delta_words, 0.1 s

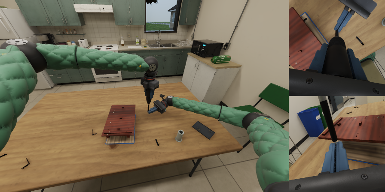R 39 564 550, -86 12 -49, -49 0 87, 1. L 31 401 544, -1 100 1, 73 1 -68, 36. Base. Camera 1488, 0 60 80, 100 0 0

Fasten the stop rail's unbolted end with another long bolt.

R right 0 close 1 L up 1 tipnear 1 cw 22 tipright 1 close 36 B500500500
